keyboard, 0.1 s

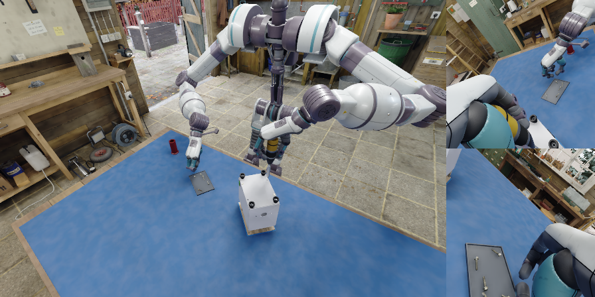R -190 777 782, -12 98 -14, -25 -16 -95, 0, tips 24 44 133, 27 72 135, 9 54 93. L 151 516 581, -2 100 1, 100 2 -8, 27, tips 22 -32 153, 34 -78 154, 9 -81 154. Base. Camera 843, -3 64 77, 100 5 0

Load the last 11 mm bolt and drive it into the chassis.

R> a7 f2 w2 i2 e3 l2 L> x15
